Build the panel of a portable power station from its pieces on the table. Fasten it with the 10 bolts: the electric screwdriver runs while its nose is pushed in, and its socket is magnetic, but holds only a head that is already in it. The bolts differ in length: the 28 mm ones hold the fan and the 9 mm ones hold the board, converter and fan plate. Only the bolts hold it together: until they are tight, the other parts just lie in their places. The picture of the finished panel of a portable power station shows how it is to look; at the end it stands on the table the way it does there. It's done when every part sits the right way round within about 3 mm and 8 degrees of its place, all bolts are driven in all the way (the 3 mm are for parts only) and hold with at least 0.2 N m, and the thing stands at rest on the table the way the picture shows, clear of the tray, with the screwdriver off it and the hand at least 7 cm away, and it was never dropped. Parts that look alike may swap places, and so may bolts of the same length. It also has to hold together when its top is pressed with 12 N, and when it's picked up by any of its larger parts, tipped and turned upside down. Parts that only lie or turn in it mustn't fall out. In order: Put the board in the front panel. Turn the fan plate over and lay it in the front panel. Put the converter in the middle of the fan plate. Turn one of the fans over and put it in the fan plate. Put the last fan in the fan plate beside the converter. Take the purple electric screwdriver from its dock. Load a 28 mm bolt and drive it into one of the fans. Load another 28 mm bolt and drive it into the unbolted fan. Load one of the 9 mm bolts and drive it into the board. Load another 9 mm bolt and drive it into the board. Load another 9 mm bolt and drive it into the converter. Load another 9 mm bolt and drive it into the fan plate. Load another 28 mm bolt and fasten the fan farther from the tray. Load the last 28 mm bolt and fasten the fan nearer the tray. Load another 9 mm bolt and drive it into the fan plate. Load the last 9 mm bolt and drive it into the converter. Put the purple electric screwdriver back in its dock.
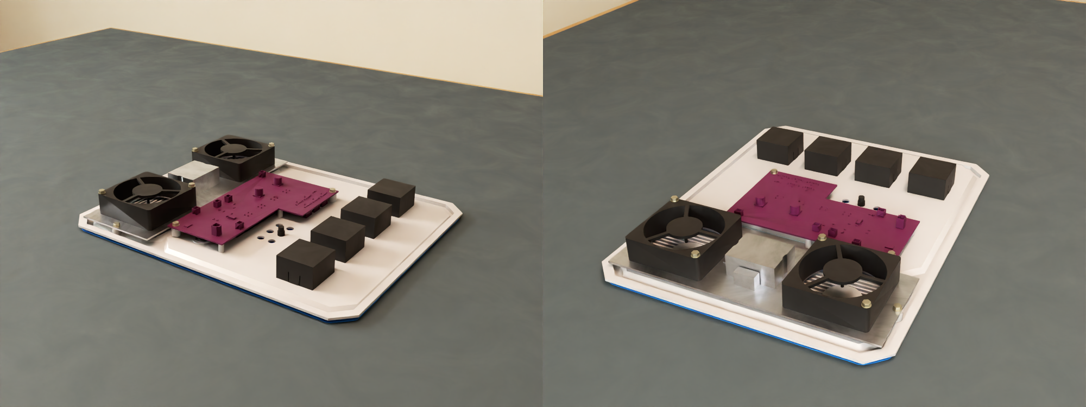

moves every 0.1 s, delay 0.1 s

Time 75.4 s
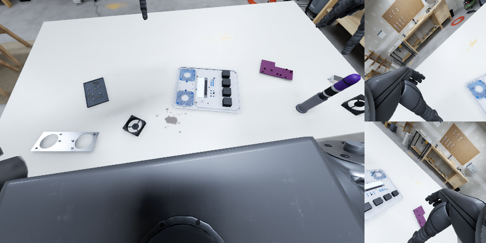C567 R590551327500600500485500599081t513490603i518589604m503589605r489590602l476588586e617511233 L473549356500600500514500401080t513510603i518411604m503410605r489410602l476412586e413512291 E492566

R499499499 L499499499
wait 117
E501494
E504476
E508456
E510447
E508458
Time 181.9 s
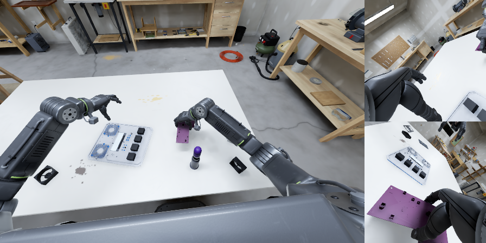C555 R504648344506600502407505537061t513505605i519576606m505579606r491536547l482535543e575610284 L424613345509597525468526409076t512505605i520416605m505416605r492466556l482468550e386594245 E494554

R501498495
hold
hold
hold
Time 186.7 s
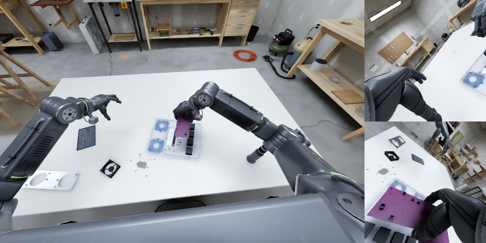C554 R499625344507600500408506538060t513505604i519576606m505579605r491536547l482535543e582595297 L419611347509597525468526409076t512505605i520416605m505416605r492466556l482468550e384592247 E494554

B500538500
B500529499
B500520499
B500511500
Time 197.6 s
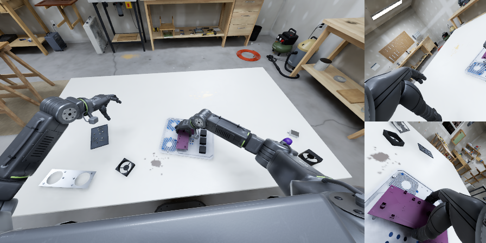C554 R503661345505600501408505538060t513505604i519576605m505579605r491536547l482535543e578604289 L423610346509597525468526409076t512505605i520416605m505416605r492466556l482468550e385591246 E494554

R506508502498502507500
R504508501498502505500
R502507500499501503500
hold
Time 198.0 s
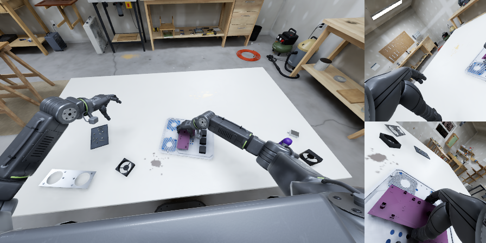C554 R505664346497600497408499540060t513505604i519576605m505579605r491536547l482535543e579605288 L423610346508597525468526409076t512505605i520416605m505416605r492466556l482468550e385591246 E494554

hold
hold
hold
hold
hold
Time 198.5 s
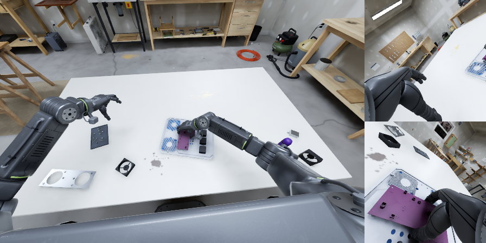C554 R505666346496600497409498541060t513505604i519576605m505579605r491536547l482535543e578605287 L423610346508597525468526409076t512505605i520416605m505416605r492466556l482468550e385591246 E494554

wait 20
Rt501507500
hold
hold
hold
hold
hold
hold
hold
R501500499
R501501500
R501502500
R500502500
R500502499
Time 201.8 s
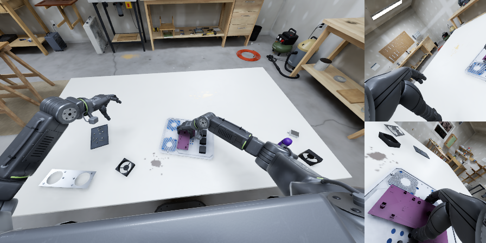C554 R505666346496600497409498541060t513505604i519576605m505579605r491536547l482535543e578605287 L423610346508597525468526409076t512505605i520416605m505416605r492466556l482468550e385591246 E494554

hold
R501501499
R501501499
hold
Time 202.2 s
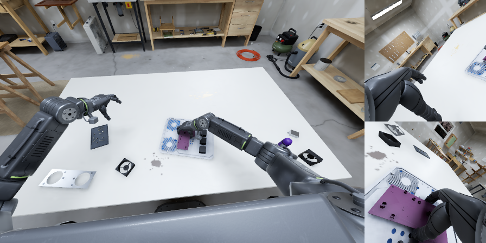C554 R505667346496600497409498541060t513505604i519576605m505579605r491536547l482535543e578606287 L423610346508597525468526409076t512505605i520416605m505416605r492466556l482468550e385591246 E494554

R500499499
Ri500494500
hold
Ri500494501
R501499499
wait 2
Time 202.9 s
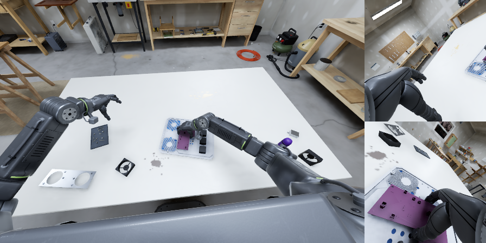C554 R505667346496600497409498541060t513505604i520576605m505579605r491536547l482535543e577606287 L423610346508597525468526409076t512505605i520416605m505416605r492466556l482468550e385591246 E494554

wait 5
Rt500506500i500495500
Rt500502500i500498500
R500498499t500499500i500501500m500501500
Rt500499500i500502500m500502500
Rt500501500i500500501m500501500
Rt501500500i500500501
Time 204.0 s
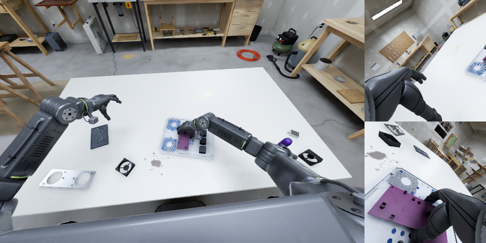C554 R505667346496600497409498541063t513503604i520578605m505580605r491536547l482535543e578606287 L423610346508597525468526409076t512505605i520416605m505416605r492466556l482468550e385591246 E494554

R499499500t500497500i500502500m500503500
hold
Rt500497500m500503500
R500499499i500499500m500501500
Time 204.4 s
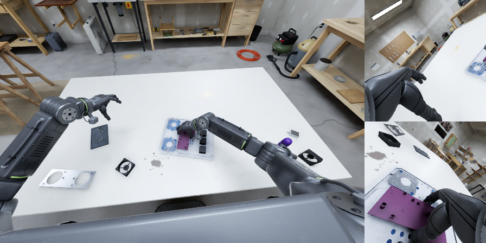C554 R504667346496600497409498541067t513501604i520580606m506583605r491536547l482535543e577606287 L423610346508597525468526409076t512505605i520416605m505416605r492466556l482468550e385591246 E494554

Ri499500500
Rt500497500i500501500m500498500r500500501l500500501
Rt500496500i500503500m500499500
Rr500498505l501498504
Rr500499503l501498505
Rr500499506
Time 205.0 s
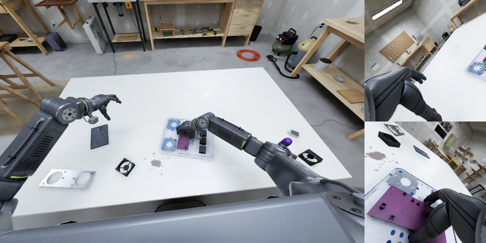C554 R504667346496600497409498541074t513496604i520582606m506582605r492535550l482534545e577606287 L423610346508597525468526409076t512505605i520416605m505416605r492466556l482468550e385591246 E494554

hold
Rr500499504l500500501
Rr500500502l500500501
Rl500500501
Rl500500501
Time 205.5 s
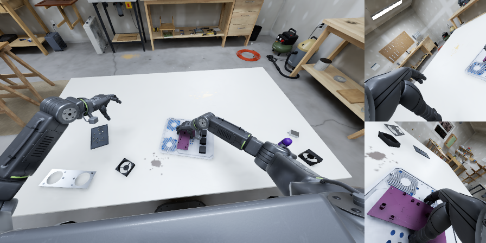C554 R504667346496600497409498541074t513496604i520583606m506582605r492534555l482533549e577606287 L423610346508597525468526409076t512505605i520416605m505416605r492466556l482468550e385591246 E494554

Rl500500501
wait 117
R501496499
R501486500
R500478504501500501500
R499479515504500504500
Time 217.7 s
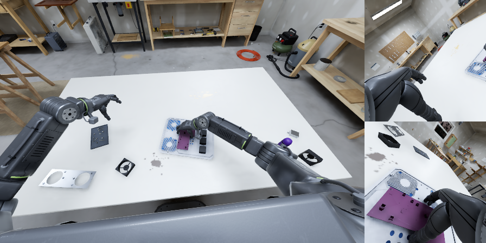C554 R504665346496600497409497541074t513496604i520583606m506582605r492534555l482533550e578605287 L423610346509597525468526409076t512505605i520416605m505416605r492466556l482468550e385591246 E494554

R498485525506500507500
R499493529507500507500
R499498525506500506500
R500501517505500504500
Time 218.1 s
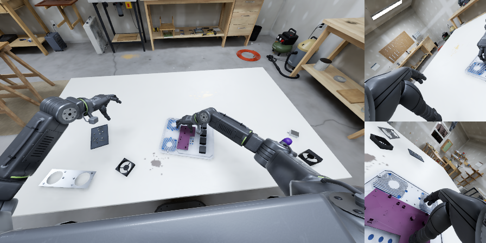C554 R503660354490599502409490540074t513496604i520583606m506582605r492534555l482533550e577604289 L423610346508597525468526409076t512505605i520416605m505416605r492466556l482468550e385591246 E494554

R500502510503500503500
R501504505
R501505502
hold
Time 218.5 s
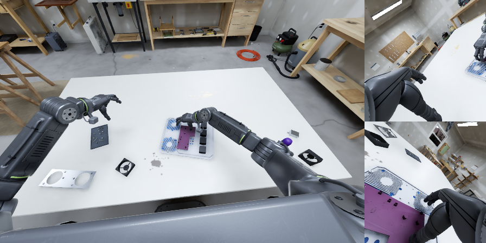C554 R503661357487599505409486540074t513496604i520583606m506582605r492534555l482533550e575604290 L423610346508597525468526409076t512505605i520416605m505416605r492466556l482468550e385591246 E494554

hold
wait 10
R500500499
R500501499
R500503499
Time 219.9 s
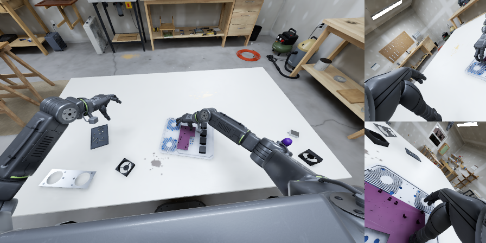C554 R503662358487599505409486540074t513496604i520583606m506582605r492534555l482533550e574605290 L423610346508597525468526409076t512505605i520416605m505416605r492466556l482468550e385591246 E494554

R501504499
R501505499
R500504500
R499503500
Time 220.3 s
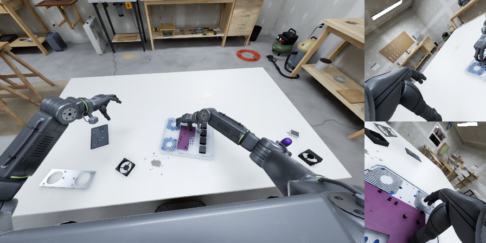C554 R503663358487599505409486540075t513495604i520583606m506582605r492534555l482533550e574605291 L423610346509597525468526409076t512505605i520416605m505416605r492466556l482468550e385591246 E494554

R499503500
R498502500t500502501
R498502500
R498502500t499504501
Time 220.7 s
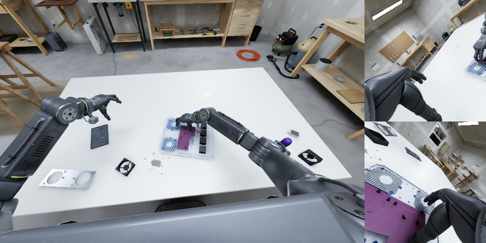C554 R503663358488599505409487540077t513493604i520583606m506582605r492534555l482533550e573604291 L423611346509597525468526409076t512505605i520416605m505416605r492466556l482468550e385592246 E494554

R498502500t499505501
R498502500t499506501
R499502500t499507502
R500502499t499508502
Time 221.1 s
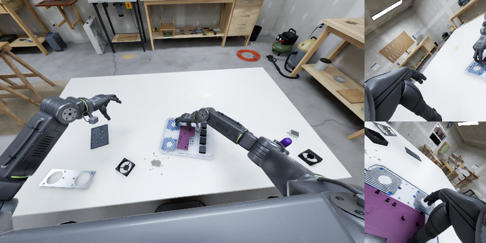C554 R502663359488599505409487540078t513492604i520583606m506582605r492534555l482533550e572604292 L423610346508597525468526409076t512505605i520416605m505416605r492466556l482468550e385592246 E494554

R502502498
R503502497t499508501
R504502497
Rt499507501
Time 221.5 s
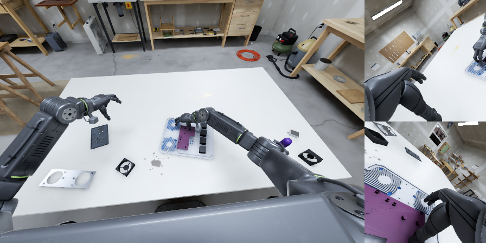C554 R502663359488599505409487540075t513495605i520583606m506582605r492534555l482533550e572604291 L423610346509597525468526409076t512505605i520416605m505416605r492466556l482468550e385591246 E494554

hold
Rt500506500
Rt500505500
hold
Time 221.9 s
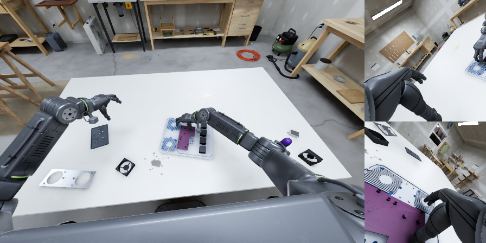C554 R502663358488599505409487540073t512497605i520583606m506582605r492534555l482533550e573605291 L423610346508597525468526409076t512505605i520416605m505416605r492466556l482468550e385592246 E494554

hold
Re490512490
Rt500504501
hold
hold
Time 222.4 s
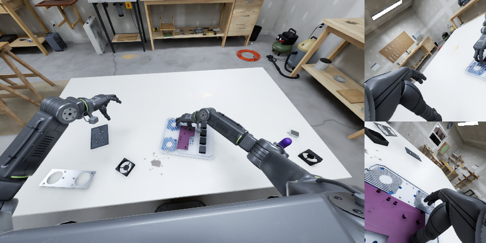C554 R502663358487599505409486540073t512497604i520583606m506582605r492534555l482533550e571606290 L423610346508597525468526409076t512505605i520416605m505416605r492466556l482468550e385592246 E494554

hold
Rt500503501
hold
R500501499
Rt500502501
R501499499
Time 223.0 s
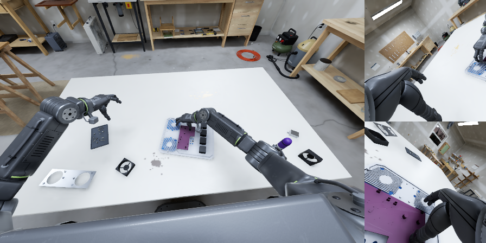C554 R502663358488599505409487540073t512497605i520583606m506582605r492534555l482533550e571607289 L423610346509597525468526409076t512505605i520416605m505416605r492466556l482468550e385592246 E494554

R501495497t500502500
R501491494500500499500
R501488487500500496500t500500499
R501489479499500492500t500497499
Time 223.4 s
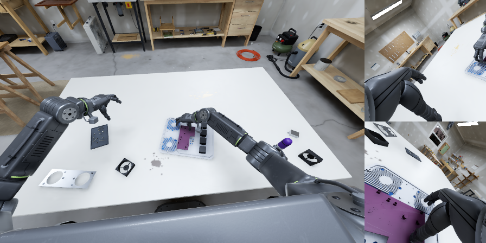C554 R502662358487599505409486540071t512499605i520583606m506582605r492534555l482533550e571607288 L423610346509597525468526409076t512505605i520416605m505416605r492466556l482468550e385591246 E494554

R501492473498499489500
R500494472497499488500
R501495475497499489500
R501496479498500491500
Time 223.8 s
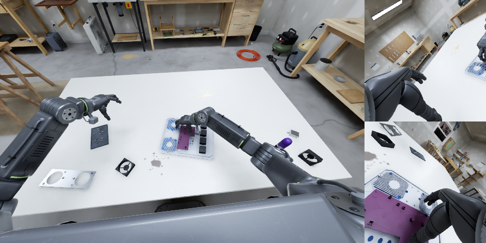C554 R503659351497600504408496540073t512497604i520583606m506582605r492534555l482533550e575607287 L423610346509597525468526409076t512505605i520416605m505416605r492466556l482468550e385591246 E494554

R501497485499500494500
R501498491499500496500
hold
hold
